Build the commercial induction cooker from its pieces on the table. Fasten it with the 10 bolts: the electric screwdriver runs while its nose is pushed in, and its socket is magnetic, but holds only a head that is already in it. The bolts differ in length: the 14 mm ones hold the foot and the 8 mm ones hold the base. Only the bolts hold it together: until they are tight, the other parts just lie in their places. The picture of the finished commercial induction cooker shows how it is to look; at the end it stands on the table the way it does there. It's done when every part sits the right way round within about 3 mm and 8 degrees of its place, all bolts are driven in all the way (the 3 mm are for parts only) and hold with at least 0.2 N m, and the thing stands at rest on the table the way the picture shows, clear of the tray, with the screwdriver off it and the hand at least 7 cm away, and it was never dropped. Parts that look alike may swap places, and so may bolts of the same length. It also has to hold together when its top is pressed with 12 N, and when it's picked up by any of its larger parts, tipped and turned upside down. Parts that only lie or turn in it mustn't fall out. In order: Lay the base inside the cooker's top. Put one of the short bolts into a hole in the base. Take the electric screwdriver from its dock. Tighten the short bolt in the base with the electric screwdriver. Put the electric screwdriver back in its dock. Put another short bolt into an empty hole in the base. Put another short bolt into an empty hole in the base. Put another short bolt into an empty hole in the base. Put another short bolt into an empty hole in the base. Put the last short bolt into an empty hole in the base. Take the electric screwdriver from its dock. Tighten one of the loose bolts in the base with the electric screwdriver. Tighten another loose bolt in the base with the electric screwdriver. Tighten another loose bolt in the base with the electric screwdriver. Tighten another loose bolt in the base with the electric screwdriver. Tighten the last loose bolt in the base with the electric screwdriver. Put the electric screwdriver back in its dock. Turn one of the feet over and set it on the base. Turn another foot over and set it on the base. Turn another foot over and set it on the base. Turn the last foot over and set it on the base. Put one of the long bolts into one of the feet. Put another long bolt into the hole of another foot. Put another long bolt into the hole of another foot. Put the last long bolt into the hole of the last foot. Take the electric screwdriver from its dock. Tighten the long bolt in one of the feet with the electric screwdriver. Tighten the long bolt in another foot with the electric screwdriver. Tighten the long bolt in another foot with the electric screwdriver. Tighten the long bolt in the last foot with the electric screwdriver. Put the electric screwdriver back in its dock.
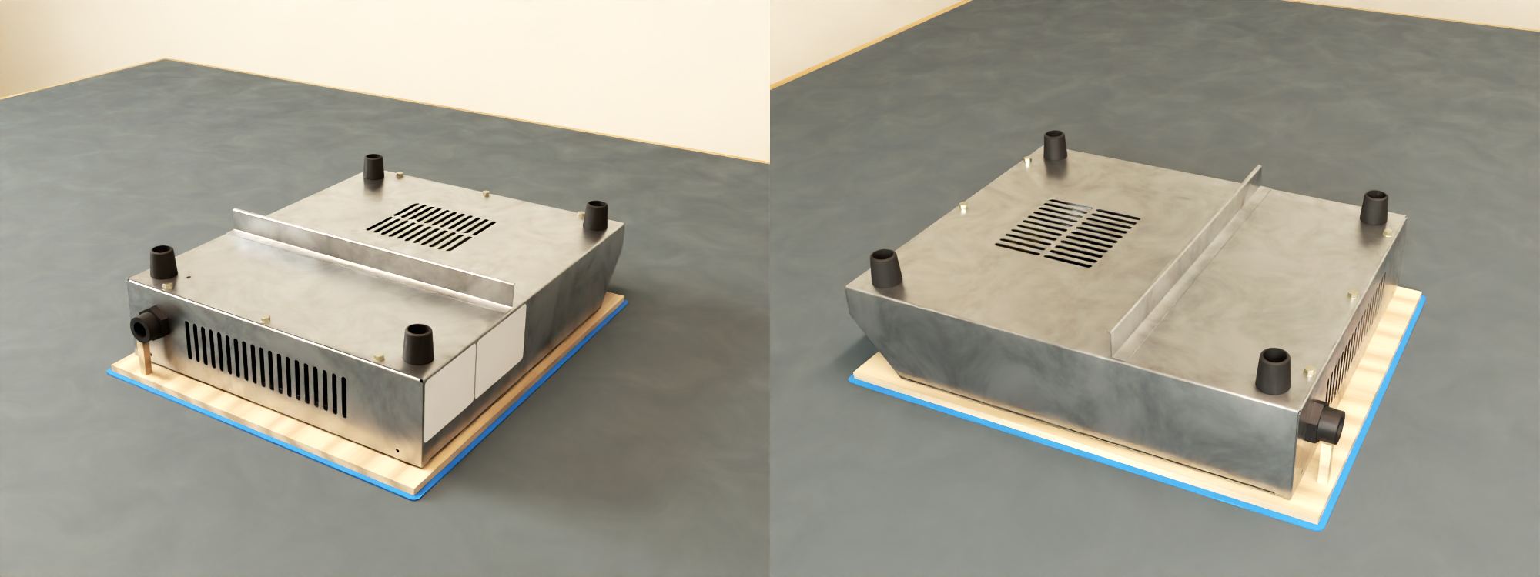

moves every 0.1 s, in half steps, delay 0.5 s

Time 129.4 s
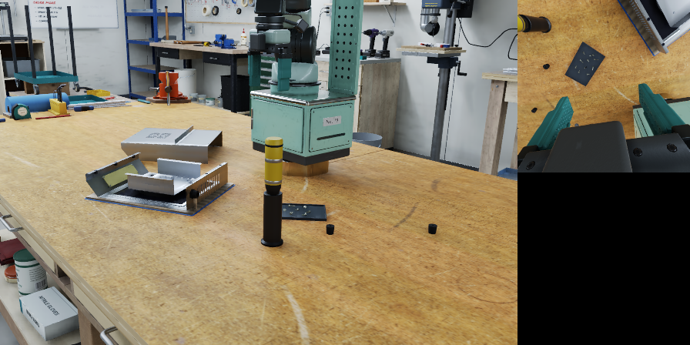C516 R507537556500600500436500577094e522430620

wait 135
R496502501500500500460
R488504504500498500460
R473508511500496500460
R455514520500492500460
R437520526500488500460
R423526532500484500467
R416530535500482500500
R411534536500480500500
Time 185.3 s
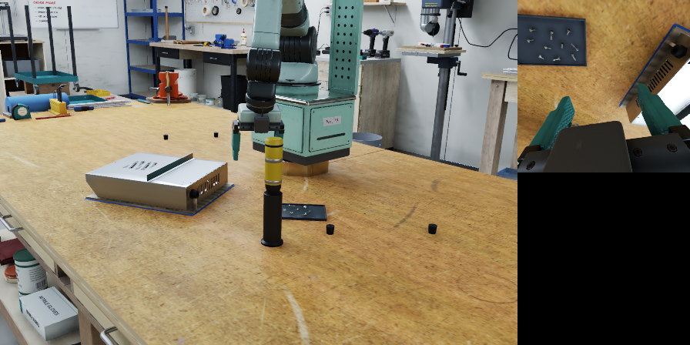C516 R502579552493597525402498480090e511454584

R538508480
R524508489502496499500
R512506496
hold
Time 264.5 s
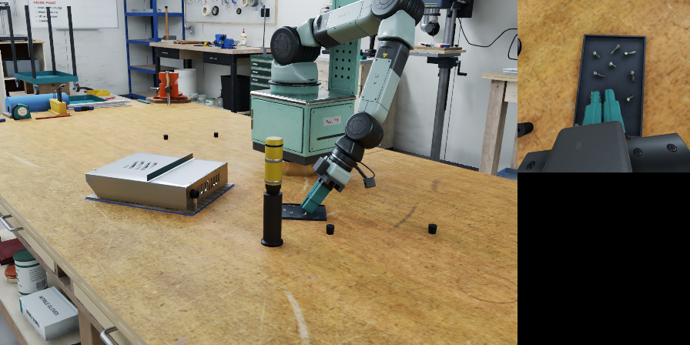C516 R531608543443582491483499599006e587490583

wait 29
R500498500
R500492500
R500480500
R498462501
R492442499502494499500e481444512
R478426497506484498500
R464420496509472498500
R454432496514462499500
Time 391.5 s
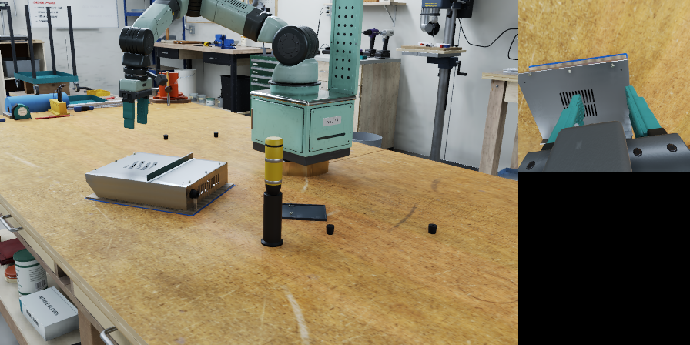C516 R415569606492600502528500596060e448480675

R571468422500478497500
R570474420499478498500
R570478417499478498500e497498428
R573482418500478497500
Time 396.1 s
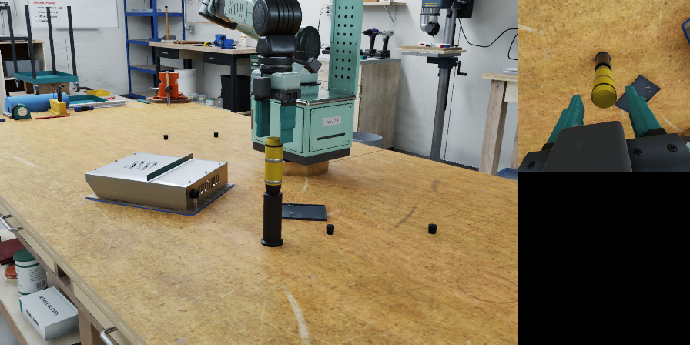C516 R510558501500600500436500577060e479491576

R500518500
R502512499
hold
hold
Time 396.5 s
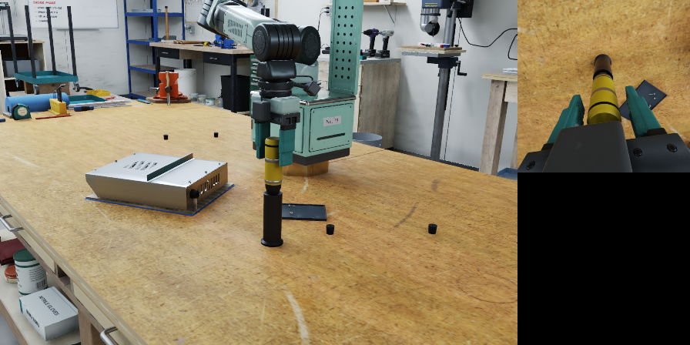C516 R510568501500600500436500577060e479495575

R498500501500500500460
R500500500500500500460
R500500500500500500460
R500500500500500500460
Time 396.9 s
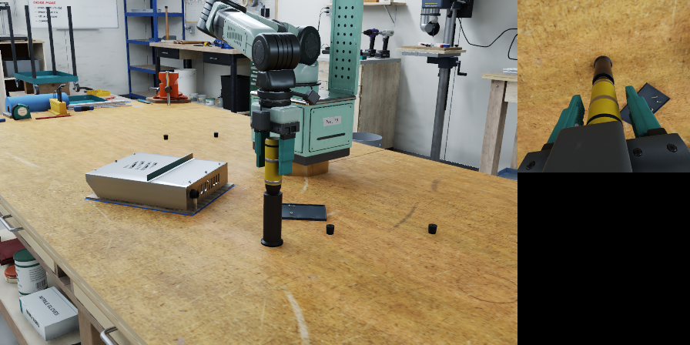C516 R510571501500600500436500577060e478497575

R498500501500500500490
R498500501500500500490
R500500500500500500490
hold
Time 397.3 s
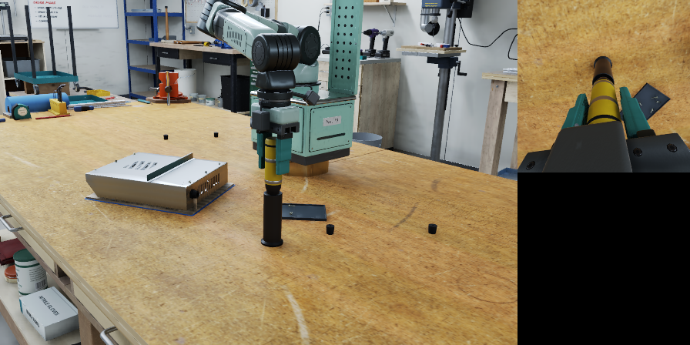C516 R510571501500600500436500577037e478497575

hold
hold
hold
hold
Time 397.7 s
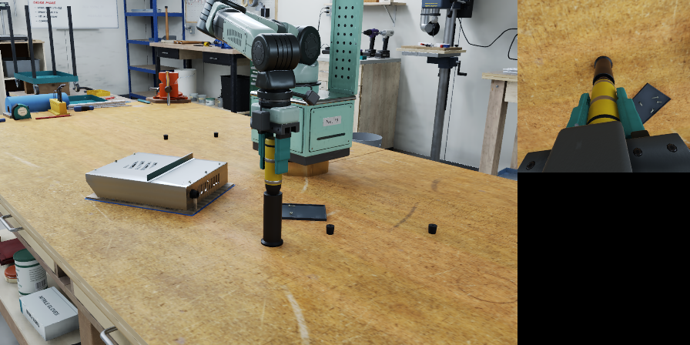C516 R510571501500600500436500577036e478497575

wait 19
R500496500
R500490500
R500478500
R500464500
R502452499e502482503
R502446499
R500440500
R500436500
R502430499
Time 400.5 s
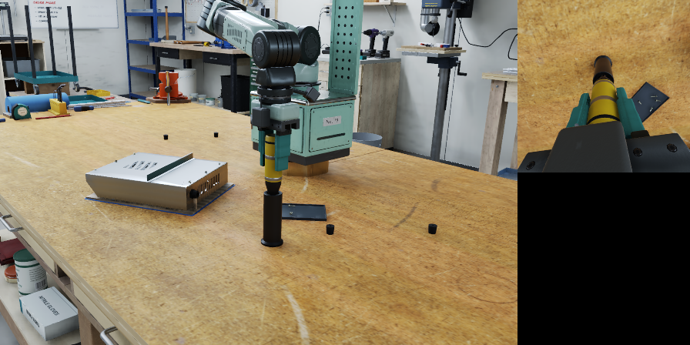C516 R510569501500600500436500577036e478496575

R503424498
R491424505
R475430520499500496500
R448446538498500491500
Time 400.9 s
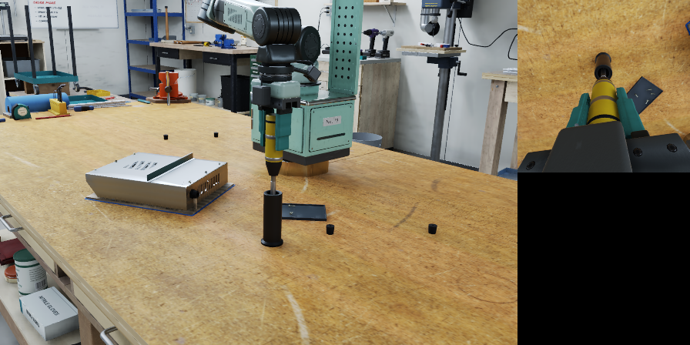C516 R510558501500600500436500577036e479492576

R431466551497500487500
R418482561496502485500
R416490565496502482500
R416494565495502481500e421514584
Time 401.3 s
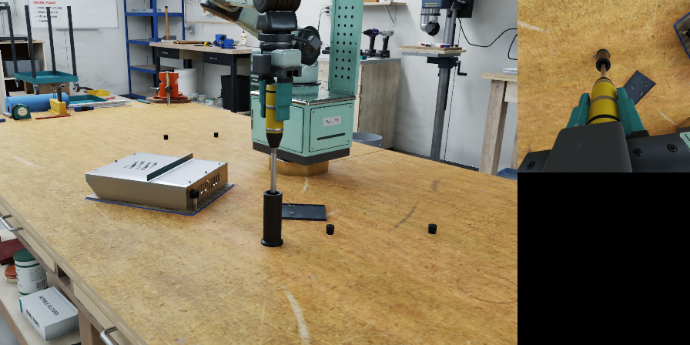C516 R509543502500600500436500577036e481485578

R417498560495502481500
R417502560496502482500
R417504560496502482500
R416508561495502484500
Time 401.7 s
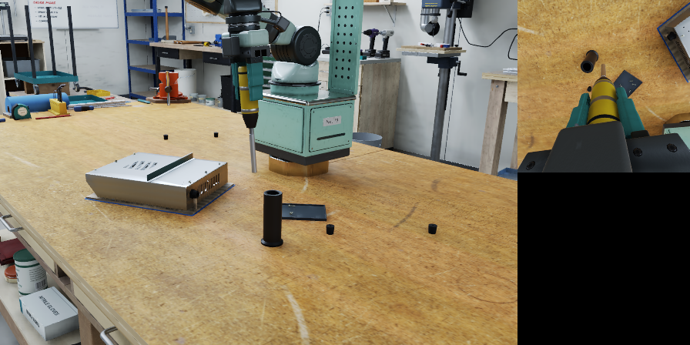C516 R495537513510599497437508577036e468480590

R416510561495502484500
R420514560495502484500
R420518560495502484500
R420524560495504484500
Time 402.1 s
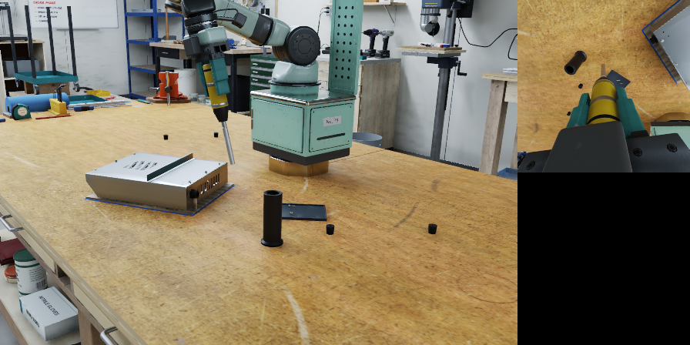C516 R478537525523597494440519577036e453484608

R422528559495504484500
R429538555495504484500
R437548552495504487500
R449554542497502490500
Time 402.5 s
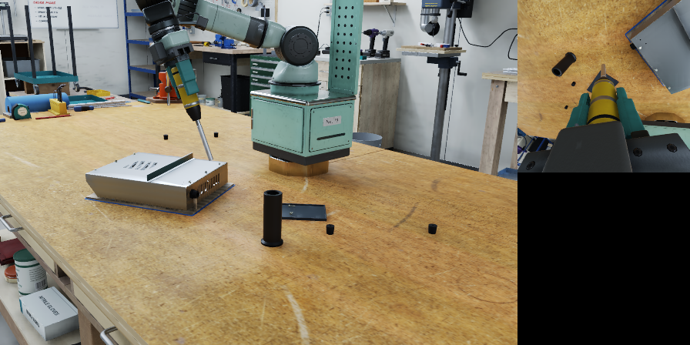C516 R460539538534593489444529577036e444490624

R465550527498500494500
R480544516
R489532509
R496518501
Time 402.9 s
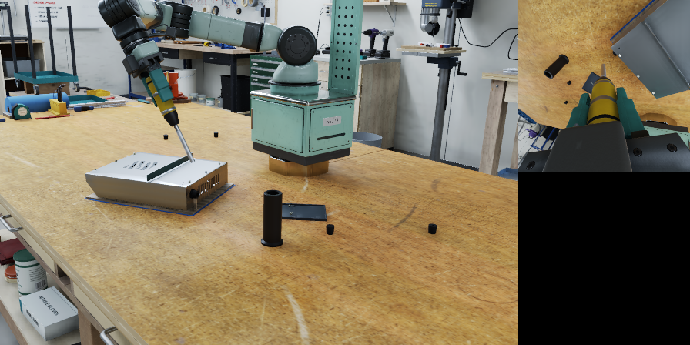C516 R445547550545588485450539577036e439499637

hold
hold
hold
hold
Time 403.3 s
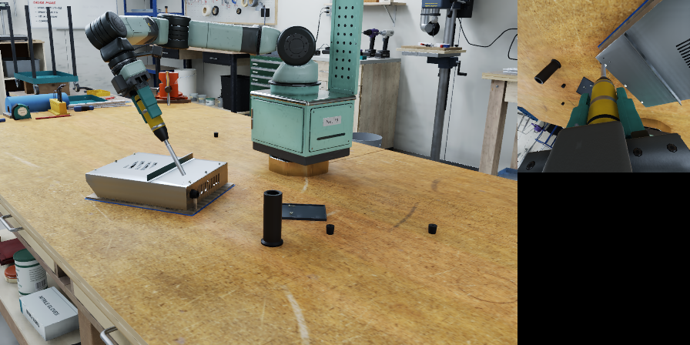C516 R438557556548586483452542577036e437507642

R500498500499500498500
hold
hold
hold
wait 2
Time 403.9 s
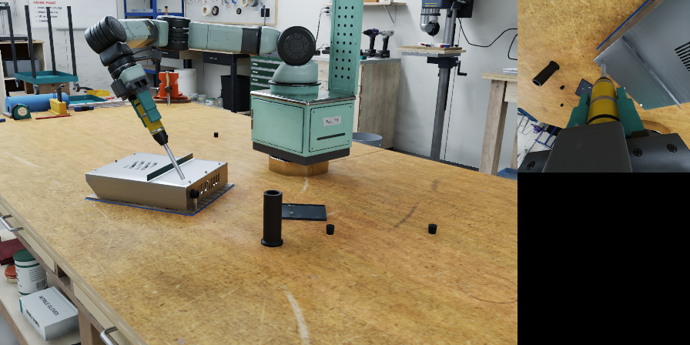C516 R438559555548586483452541577036e437508642

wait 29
R501498502
R505498503
R509498505
R511498504
R510500503
R508502501
R508504501
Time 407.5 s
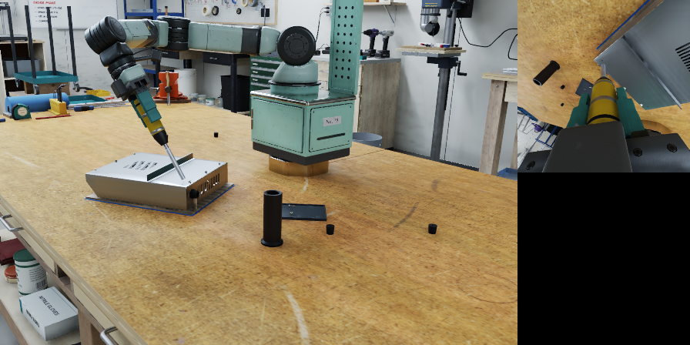C516 R438559556548586483452542577036e437509642

R506504501
hold
R500502500
hold
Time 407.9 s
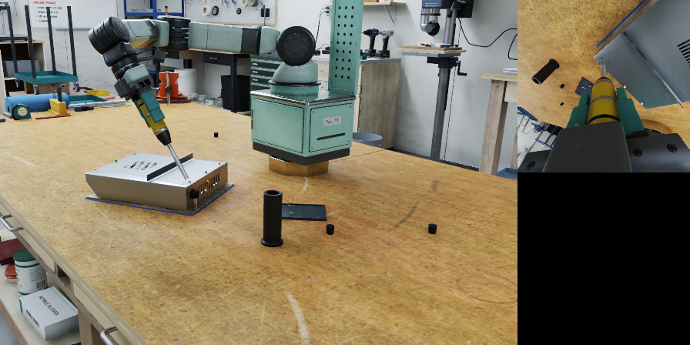C516 R440559556548586483452542577036e437508644

hold
R500500500
hold
R500500500
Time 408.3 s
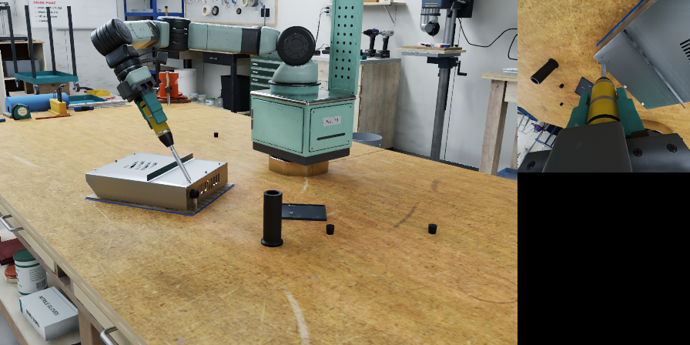C516 R441560556548586483452542577036e437509644

R500502500
R502502499
R502504499
R504504499
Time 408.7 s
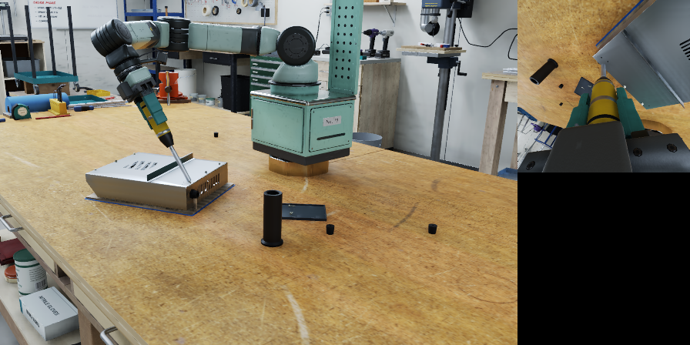C516 R441560557548586483452542577036e437509644

R504506499
hold
R503506498
hold
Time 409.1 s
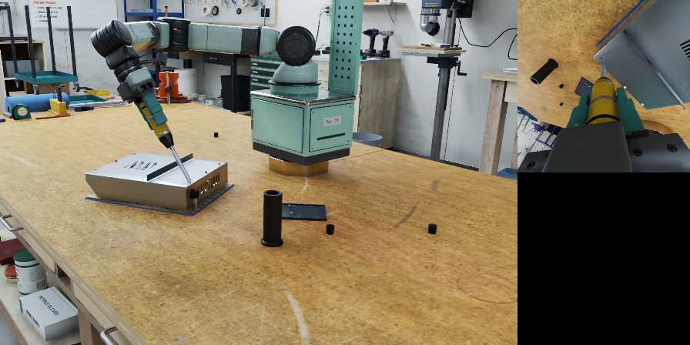C516 R441560557548586483452542577036e437509645

hold
R503504500
hold
R503502500
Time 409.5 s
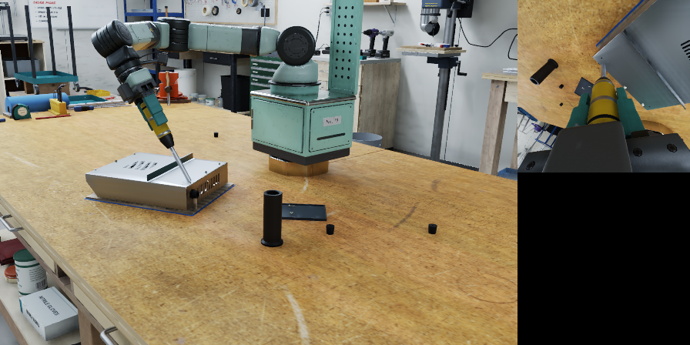C516 R442561556548586483452542577036e437509645

hold
R503500500
R503500500
hold
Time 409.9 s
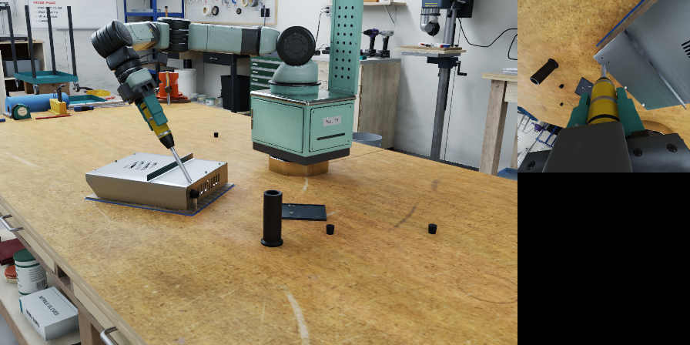C516 R442561556548586483452542577036e437510644

hold
hold
hold
hold
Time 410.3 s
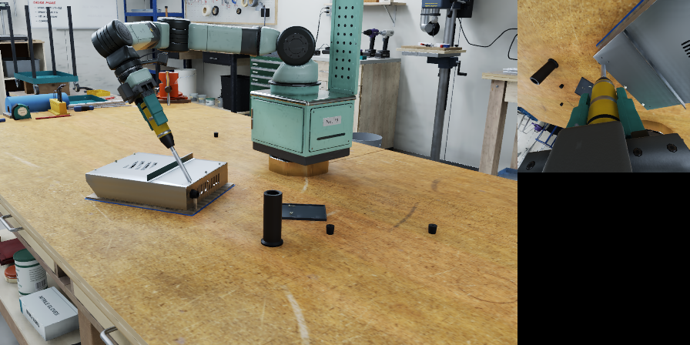C516 R442560556548586483452542577036e437509645

hold
hold
hold
hold
hold
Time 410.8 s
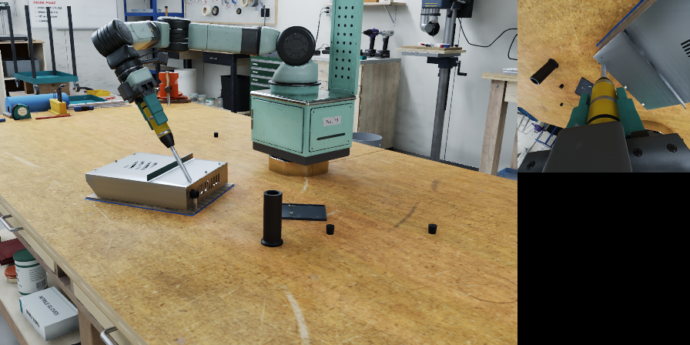C516 R442560556548586483452542577036e437509645

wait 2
R503500498501500502500
R511492494503500508500
R518484491507500515500
R524482489508500519500
R525482490507500522500
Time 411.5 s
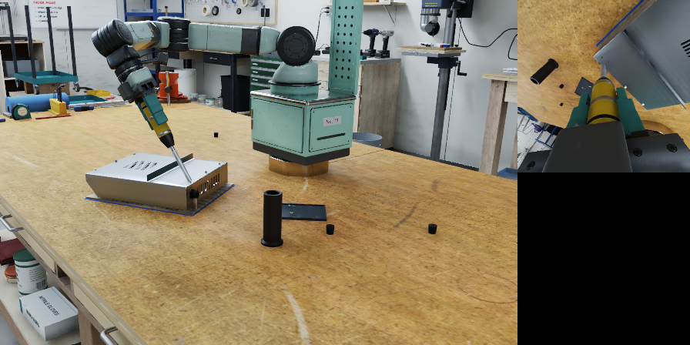C516 R442560556548586483452542577036e437509645

R528484491507500522500e507462487
R525486490506500521500
R523490490505500516500
R521494491505500513500
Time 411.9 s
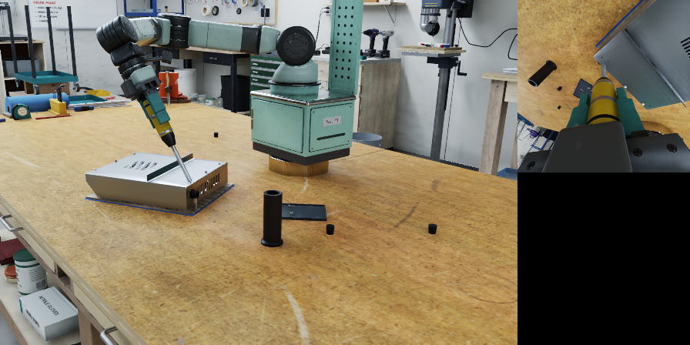C516 R444559555543589485450537578036e437506644

R519496492504502515500
R521496494504502515500
R524496492505500516500
R527496489508500519500
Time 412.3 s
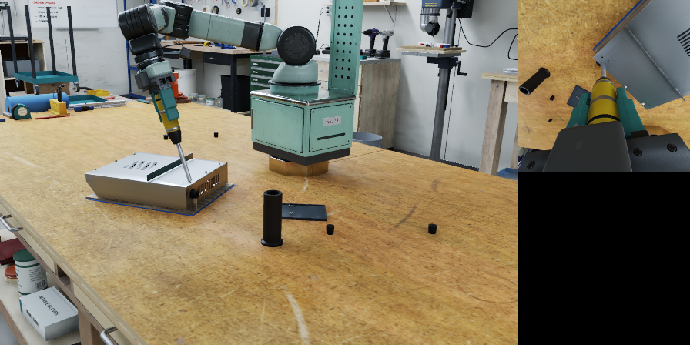C516 R449556553528595490445525580036e439498641

R525498490506500518500
R524500492505500516500
R519502495503500513500
R513502495502500509500
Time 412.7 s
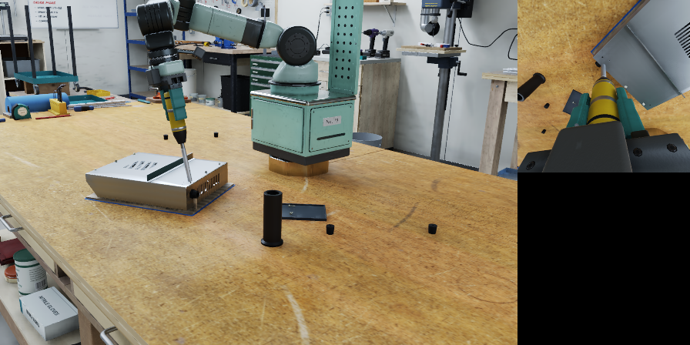C516 R453555552518598494443515581036e441492637

hold
hold
R500502500
hold
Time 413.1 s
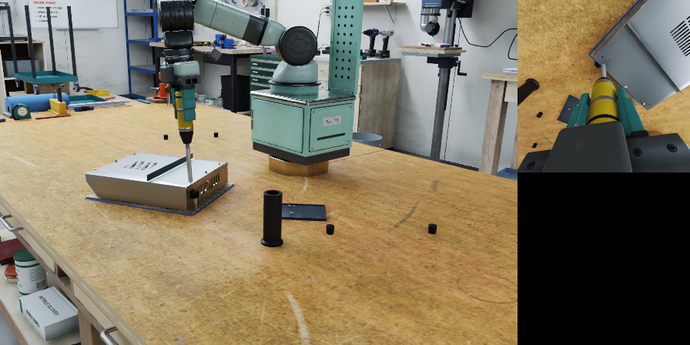C516 R459555550503600500442502581036e445484630

hold
hold
hold
hold
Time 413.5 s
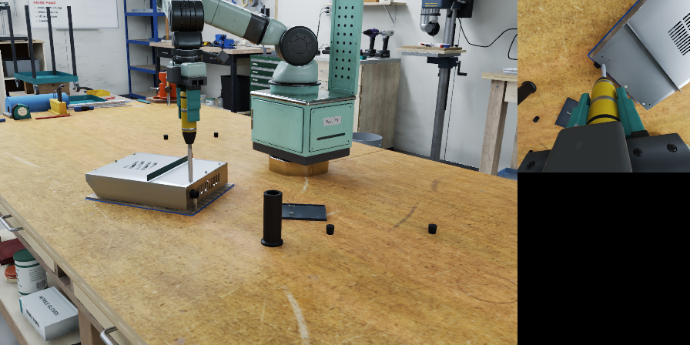C516 R460555549500600501442500581036e445484628

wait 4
R500504500
hold
R500506500
R502508499
R502508499
R502508499
hold
hold
